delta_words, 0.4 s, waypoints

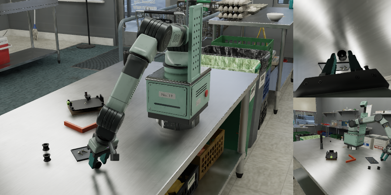R -187 686 1190, -28 90 34, -76 0 -64, 38. Camera 713, -1 35 94, 100 2 0

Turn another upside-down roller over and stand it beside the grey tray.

R left 3 up 3 away 4 tipnear 20 tipright 17 open 1
